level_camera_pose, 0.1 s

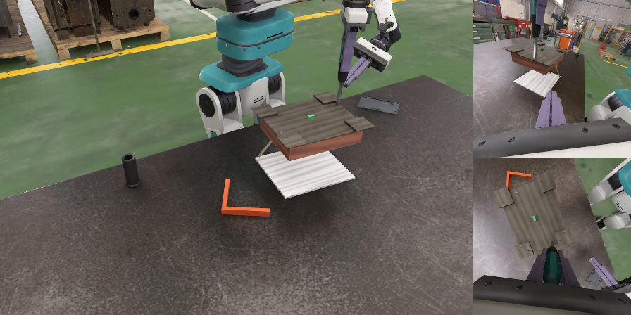R 302 484 1098, -1 100 0, 7 0 100, 27. L 369 628 1282, -66 45 -60, -74 -31 59, 2. Base. Camera 802, 0 59 81, 100 0 0
R576621524499600500507500600027 L592657571434545440426469559002 B500500500

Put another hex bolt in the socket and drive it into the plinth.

R576621525500600500507500600000 L587653567430531436430481569000
